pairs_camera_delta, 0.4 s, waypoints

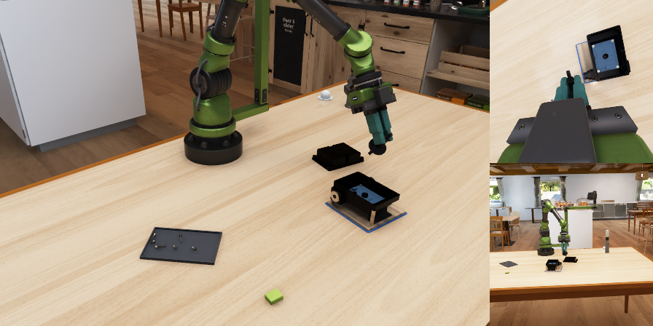R 324 -59 971, 29 95 9, -87 30 -40, 13. Camera 553, 0 -88 -48

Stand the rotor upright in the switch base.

position x=-43 y=+28 z=-62 rotation rx=-26.1 ry=+4.9 rz=-10.6 grip=-13
